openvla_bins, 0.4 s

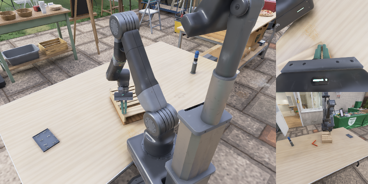R -84 120 1134, 2 99 13, -100 2 2, 6. Base. Camera 1645, 0 -79 -61

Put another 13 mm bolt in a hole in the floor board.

127 129 127 128 128 128 0 128 128 128
